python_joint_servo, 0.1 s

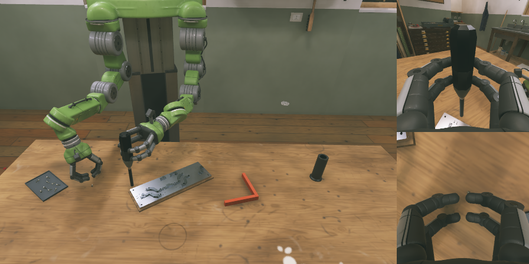R joints 24 -24 86 40 58 -118 91, 503 -302 32, 21 25 -94, 33 -93 -17, 8, tips 18 -12 130, 18 12 130, -18 12 131, -18 -12 130. L joints -22 -17 64 61 59 -41 57, 621 -137 223, 67 -73 -12, -73 -68 4, 27, tips 18 21 146, 18 -22 146, -18 -22 146, -18 21 146. Torso joints 617. Base. Camera 1292 -64 717, -81 20 -55, 23 97 1
right.servo_j([0.421, -0.420, 1.507, 0.692, 1.014, -2.064, 1.581])
right.gripper.move(0.008)
right.move_thumb(0.018, -0.012, 0.130)
right.move_index(0.018, 0.012, 0.130)
right.move_middle(-0.018, 0.012, 0.131)
right.move_ring(-0.018, -0.012, 0.130)
left.servo_j([-0.382, -0.301, 1.116, 1.072, 1.027, -0.715, 0.997])
left.gripper.move(0.027)
left.move_thumb(0.018, 0.021, 0.146)
left.move_index(0.018, -0.022, 0.146)
left.move_middle(-0.018, -0.022, 0.146)
left.move_ring(-0.018, 0.021, 0.146)
torso.move(0.617)
base.move(0.000, 0.000, 0.000)

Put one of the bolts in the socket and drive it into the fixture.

right.servo_j([0.302, -0.296, 1.505, 0.567, 0.872, -2.186, 1.863])
right.gripper.move(0.011)
right.move_thumb(0.018, -0.014, 0.130)
right.move_index(0.018, 0.014, 0.130)
right.move_middle(-0.018, 0.014, 0.130)
right.move_ring(-0.018, -0.014, 0.130)
left.servo_j([-0.347, -0.292, 1.119, 1.071, 1.012, -0.721, 0.985])
left.gripper.move(0.012)
left.move_thumb(0.018, -0.009, 0.130)
left.move_index(0.019, 0.022, 0.120)
left.move_middle(-0.017, 0.021, 0.121)
left.move_ring(-0.017, -0.020, 0.124)
torso.move(0.613)
